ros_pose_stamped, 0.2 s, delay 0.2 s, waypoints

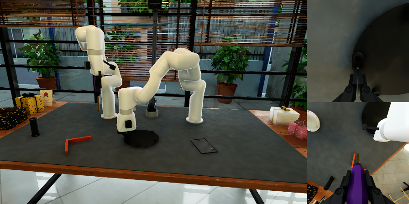R 427 -257 333, -1 0 -100, 77 64 -1, 29. L 459 -94 33, 3 1 -100, -45 89 0, 2. Camera 1378 136 528, -95 -9 -29, -10 100 2
right_pose: {position: {x: 0.4267, y: -0.2574, z: 0.3331}, orientation: {x: -0.425, y: -0.905, z: 0.003, w: 0.001}}
right_gripper: {position: 0.0295}
left_pose: {position: {x: 0.4592, y: -0.0938, z: 0.0332}, orientation: {x: -0.230, y: 0.973, z: 0.001, w: 0.016}}
left_gripper: {position: 0.0018}

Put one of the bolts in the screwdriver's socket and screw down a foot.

right_pose: {position: {x: 0.4265, y: -0.2571, z: 0.3335}, orientation: {x: -0.432, y: -0.902, z: 0.004, w: 0.001}}
right_gripper: {position: 0.0004}
left_pose: {position: {x: 0.4596, y: -0.0951, z: 0.0489}, orientation: {x: -0.235, y: 0.972, z: 0.002, w: 0.016}}
left_gripper: {position: 0.0000}
